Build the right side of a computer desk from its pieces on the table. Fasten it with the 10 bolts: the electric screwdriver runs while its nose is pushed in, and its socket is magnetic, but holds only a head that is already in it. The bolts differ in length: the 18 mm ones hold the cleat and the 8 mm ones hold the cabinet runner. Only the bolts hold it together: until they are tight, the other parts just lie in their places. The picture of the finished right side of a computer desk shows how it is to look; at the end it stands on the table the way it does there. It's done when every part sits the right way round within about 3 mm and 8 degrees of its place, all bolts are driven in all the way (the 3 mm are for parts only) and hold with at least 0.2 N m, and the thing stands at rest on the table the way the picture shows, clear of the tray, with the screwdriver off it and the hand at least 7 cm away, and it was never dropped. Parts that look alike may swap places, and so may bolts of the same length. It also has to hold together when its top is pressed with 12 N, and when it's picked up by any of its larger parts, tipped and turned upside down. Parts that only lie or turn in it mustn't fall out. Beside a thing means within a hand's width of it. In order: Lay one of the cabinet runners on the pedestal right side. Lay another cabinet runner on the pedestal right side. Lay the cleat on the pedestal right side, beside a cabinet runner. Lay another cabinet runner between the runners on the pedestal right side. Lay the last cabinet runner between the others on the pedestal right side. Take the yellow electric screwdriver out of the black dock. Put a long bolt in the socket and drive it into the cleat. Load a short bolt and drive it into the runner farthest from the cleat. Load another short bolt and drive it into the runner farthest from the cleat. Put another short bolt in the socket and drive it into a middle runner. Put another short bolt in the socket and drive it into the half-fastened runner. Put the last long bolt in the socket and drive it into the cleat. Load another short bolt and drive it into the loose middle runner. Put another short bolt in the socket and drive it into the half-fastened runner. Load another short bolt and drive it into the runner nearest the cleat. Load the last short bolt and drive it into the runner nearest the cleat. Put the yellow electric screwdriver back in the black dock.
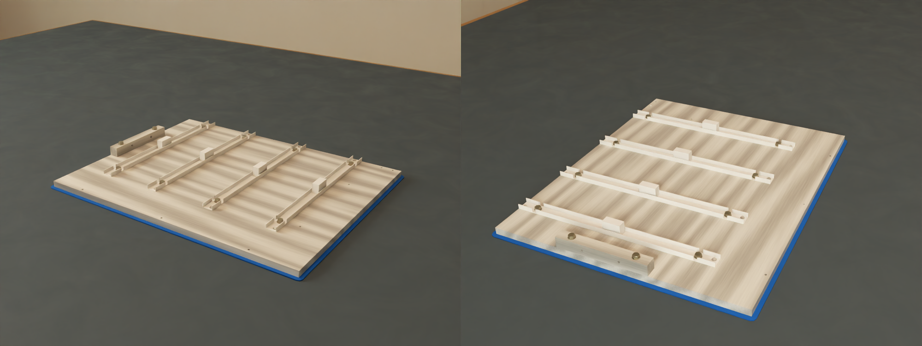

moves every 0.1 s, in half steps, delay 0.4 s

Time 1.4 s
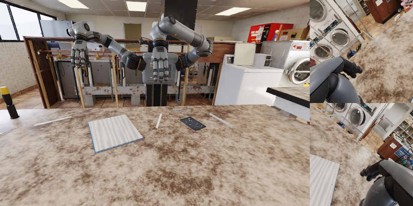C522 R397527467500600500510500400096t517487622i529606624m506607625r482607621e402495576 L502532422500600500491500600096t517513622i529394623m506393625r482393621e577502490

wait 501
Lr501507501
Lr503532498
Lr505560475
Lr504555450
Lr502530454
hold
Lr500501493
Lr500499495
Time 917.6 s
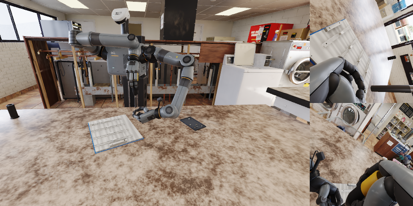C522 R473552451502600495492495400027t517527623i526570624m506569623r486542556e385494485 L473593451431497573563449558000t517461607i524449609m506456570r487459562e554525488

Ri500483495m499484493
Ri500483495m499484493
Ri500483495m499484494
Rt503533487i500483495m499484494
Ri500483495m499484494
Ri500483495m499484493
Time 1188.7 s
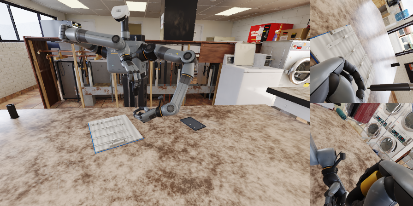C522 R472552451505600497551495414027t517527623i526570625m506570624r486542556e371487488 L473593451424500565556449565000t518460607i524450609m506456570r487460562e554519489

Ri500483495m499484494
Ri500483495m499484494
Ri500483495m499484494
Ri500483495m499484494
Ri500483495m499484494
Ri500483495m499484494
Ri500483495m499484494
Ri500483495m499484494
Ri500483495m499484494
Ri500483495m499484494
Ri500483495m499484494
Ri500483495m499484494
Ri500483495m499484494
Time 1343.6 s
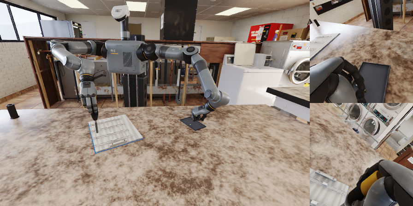C522 R427573416504600497528496404027t517527623i526570624m506570624r486542556e350506494 L569606450519595526592492461000t517461607i524449609m506456570r487459562e558513493

R533470529500512500500i500483495m499484494 L457490470502558477500e481498475
R533472527500512500500i500483495m499484494e520482492 L457492475502558477500
R535476524500512500500t505534486i500483495m499484494 L456496476500556478500i500502500e489500486
R532478525499512502500i500483495m499484494 L454498480495556478500
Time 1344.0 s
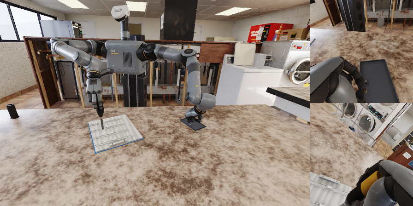C522 R433569421503600497519496402027t517527623i526570624m506570624r486542556e352502493 L562604440544588518564483425000t517461607i524449609m506456570r487459562e553516486

R533470523499512502500i500483495m499484494 L455494483493556477500
R533474527500512500500i500483495m499484494 L453498491493556479500
R533474527500512500500i500483495m499484494 L452496494490558480500i500501499
R532474526500512500500i500483495m499484494 L450494498487558480500
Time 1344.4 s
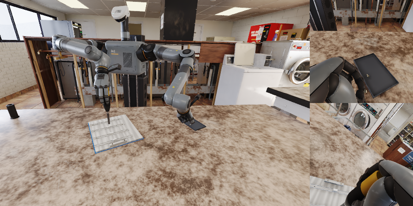C522 R440564426503600496510496401027t517527623i526571624m506570624r486542556e357498491 L553602433562579494523475406000t517461607i524450609m506456570r487459562e550516483

R531476528500512500500i500483495m499484494 L448494501484556483500
R533476529500512500500i500483495m499484494 L449492504483556485500
R535476528500512500500i500483495m499484494 L449492504482556487500
R535476528500512500500i500483495m499484494 L446494507481558489500
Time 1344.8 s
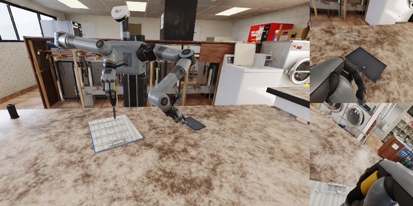C522 R447560431502600496502496400027t517527623i526571624m506570624r486542556e362496489 L544601430564568465482469407000t517461607i524450609m506456570r487459562e550516483

R533476529500512500500i500483495m499484494 L442494510478558491500
R532474526500512500500i500483495m499484494 L439492515477558493500
R532474525500512500500i500483495m499484494 L439492519478558496500
R533476523500512500500i500483495m499484494 L440492522477558498500e509500513
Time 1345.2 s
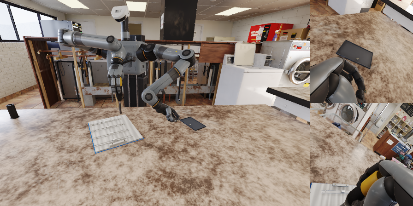C522 R455554438502600496491496401027t517527623i526571624m506570624r486542556e370491487 L530599430545553428437462432000t517461607i524450609m506456570r487459562e552517485

R533476523500512500500i500483495m499484494 L439494526476558499500
R531478524500512500500i500483495m499484494 L434494526476558504500
R531484524500512500500i500483495m499484494 L430496526478558505500
R529494523500510500500i500483495m499484494 L427500527479558507500
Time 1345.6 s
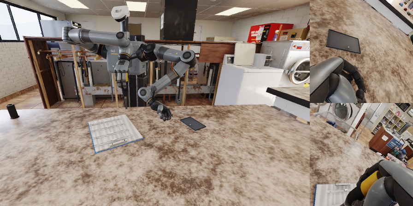C522 R461550443502600495483496402027t517527623i526571624m506570624r486542556e376489487 L517597432515540410416457467000t517461607i524450609m506456570r487459562e553518487

R523504520500506500500i500483495m499484494 L425502526480558510500
R515514514500504500500i500483495m499484494 L426498529480558513500
R511520510t504534486i500483495m499484494 L427494531482558514500
R505520507i500483495m499484494 L430494535484554514500
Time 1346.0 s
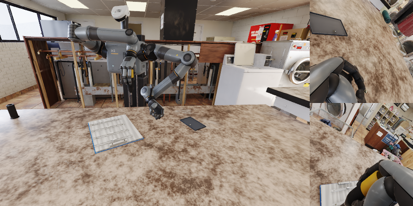C522 R469546449502600495473496404027t517527623i526571624m506570624r486542556e387486486 L498595439468522408414452518000t517461607i524450609m506456570r487459562e555520491

R504516506i500483495m499484494 L434496535487548514500t500499500i500502499e494500490
R504512506i500483495m499484493e504512495 L452500526491536509500
R503506504i500483495m499484493 L472502513495522506500
Ri500483495m499484493 L488502506498510504500t500498499
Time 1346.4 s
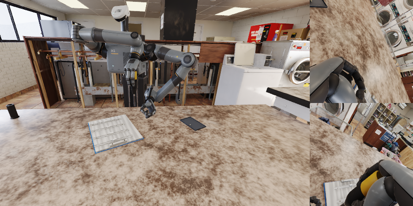C522 R472550451501600495471496404027t517527623i526571624m506570624r486542556e390487486 L482594445435507424432450553000t517461607i524450609m506456570r487459562e556521491

Ri500483495m499484494 L498500499500504500500
R499498502i500483495m499484494 L501500498
Ri500483495m499484494
Ri500483495m499484494
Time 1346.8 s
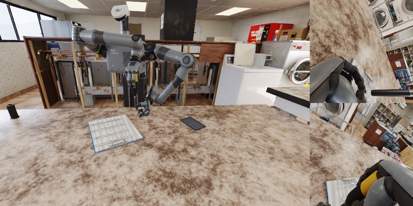C522 R472553452501600495471496404027t517527623i526570624m506570624r486542556e391489485 L472593451419498441450449570000t517461607i524451609m506456570r487459562e554522490

Ri500483495m499484494
Ri500483495m499484494
Ri500483495m499484494
Ri500483495m499484494
Ri500483495m499484493
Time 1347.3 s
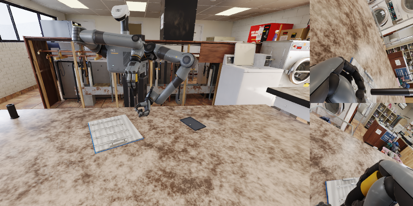C522 R472553452501600495471496404027t517527623i526570624m506570624r486542556e391489485 L473593451419498441450449570000t517460607i524451609m506456570r487459562e554521490

Ri500483495m499484493
Ri500483495m499484494
Ri500483495m499484494
Ri500483495m499484494
Ri500483495m499484494
Ri500483495m499484494
Ri500483495m499484494
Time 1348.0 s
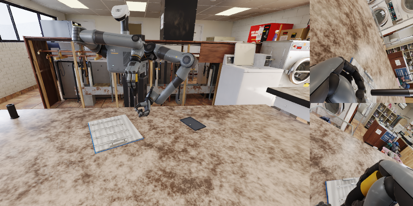C522 R472553452501600495471496404027t517527623i526570624m506570624r486542556e391489485 L473593451419498441450449570000t517460607i524451609m506456570r487459562e554521490

Ri500483495m499484494
Ri500483495m499484494
Ri500483495m499484493 Lt501498499
Ri500483495m499484493
Ri500483495m499484494
Ri500483495m499484494
Ri500483495m499484494
Ri500483495m499484494
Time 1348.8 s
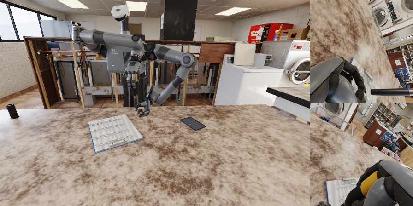C522 R472553452501600495471496404027t517527623i526570624m506570624r486542556e391489485 L473593451419498441450449570000t517460607i524451608m506456570r487459562e554521490

Ri500483495m499484494
Ri500483495m499484494
Ri500483495m499484494
Ri500483495m499484494
Ri500483495m499484494
Ri500483495m499484493
Ri500483495m499484493
Ri500483495m499484494
Ri500483495m499484494 L499498502502498501500
Ri500483495m499484494 L499498502505498504500
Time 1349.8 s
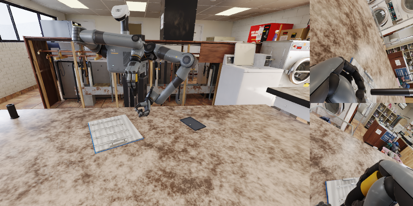C522 R472553452501600495471496404027t517527623i526570624m506570624r486542556e391489485 L473593451419498441450449570000t517460607i524451608m506456570r487459562e554521490

Ri500483495m499484494 L499500502507498508500
Ri500483495m499484494 L499500502507496508500
Ri500483495m499484494 L499500502505498504500
Ri500483495m499484494 L499500502
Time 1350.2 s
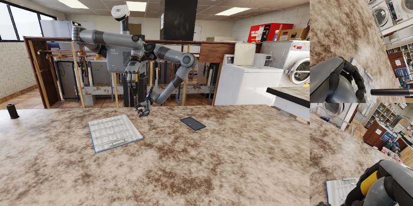C522 R472553452501600495471496404027t517527623i526570624m506570624r486542556e391489485 L472593451419498441450448569000t517460607i524451608m506456570r487459562e554521490

Ri500483495m499484494
Ri500483495m499484494
Rt505534486i500483495m499484493
Ri500483495m499484493
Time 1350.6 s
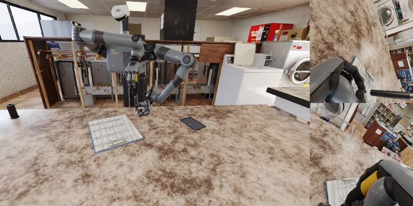C522 R472553452501600495471496404027t517527623i526570624m506570624r486542556e391489485 L472593451421497439452443566000t517460607i524451608m506456570r487459562e555521490

Ri500483495m499484494
Ri500483495m499484494
Ri500483495m499484494
Ri500483495m499484494
Ri500483495m499484494
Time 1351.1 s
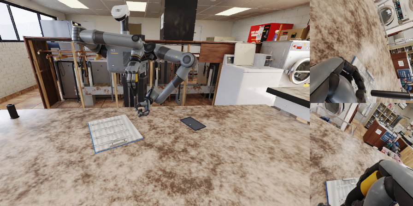C522 R472553452501600495471496404027t517527623i526570624m506569624r486542556e391489485 L473593451420497440452443566000t517460607i524451608m506456570r487459562e555521490

Ri500483495m499484494
Ri500483495m499484494
Rt504534486i500483495m499484494
Ri500483495m499484494
Ri500483495m499484494
Ri500483495m499484494
Ri500483495m499484494
Ri500483495m499484494
Ri500483495m499484494
Ri500483495m499484494
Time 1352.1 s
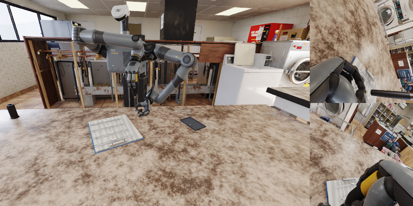C522 R472553452501600495471496404027t517527623i526570624m506570624r486542556e391489485 L472593451420497440452443566000t517460607i524451608m506456570r487459562e555521490

Ri500483495m499484494
Ri500483495m499484494
Ri500483495m499484494
Ri500483495m499484494
Ri500483495m499484494
Ri500483495m499484494
Ri500483495m499484494
Ri500483495m499484494
Ri500483495m499484494
Ri500483495m499484494
Ri500483495m499484494
Ri500483495m499484494
Ri500483495m499484494
Ri500483495m499484494
Ri500483495m499484494
Ri500483495m499484494
Ri500483495m499484494
Ri500483495m499484494
Ri500483495m499484494
Ri500483495m499484494
Ri500483495m499484494
Ri500483495m499484494
Ri500483495m499484494
R501498503i500483495m499484494
R504500506i500483495m499484494
R505504509i500483496m499484494
R502506505i500483496m499484494
R499504502i500483495m499484494
R499502502i500483495m499484494
Ri500483495m499484494
R500500500i500483495m499484493
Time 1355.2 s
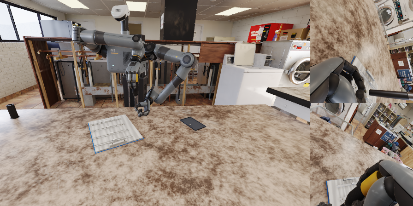C522 R473554453501600495471496404027t517527623i526571625m506570624r486542556e391490485 L473593451420497440452443566000t517460607i524451608m506456570r487459562e555521490

R501500498i500483495m499484493
R502500501500492500500i500483495m499484494
R500500504500486500500i500483495m499484494
R496498503500486500500i500483495m499484494
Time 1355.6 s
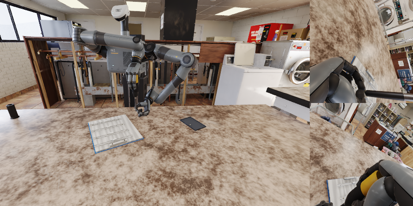C522 R473555453501600495471496404027t517527623i526571625m506570624r486542556e391490485 L472593451420497440452443566000t517460607i524451608m506456570r487459562e555521490

R496498500500490500500i500483495m499484494
R499498497500494500500i500483495m499484494
R504500497500496500500i500483495m499484494 L500498500
R501500503i500483495m499484494
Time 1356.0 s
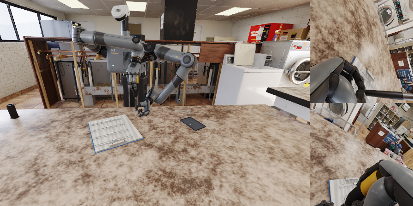C522 R473555453502600496478496403027t517527623i526570625m506570624r486542556e389490485 L473594451420497440452443566000t517460607i524451608m506456570r487459562e555521490

R497500505500504500500i500483495m499484494
R496498503500508500500i500483495m499484494
R498498499500510500500i500483495m499484494
R503500499500514500500i500483495m499484494
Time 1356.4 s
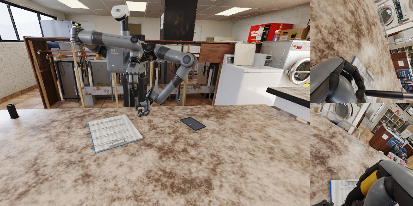C522 R473555453502600496482496402027t517527623i526571625m506570624r486542556e389490485 L472594451420497440452443566000t517460607i524450609m506456570r487459562e555521490

R504502500500516500500i500483495m499484494
R503500504500516500500i500483495m499484494
R499500506500514500500i500483495m499484494
R497500501498514499500i500483495m499484494
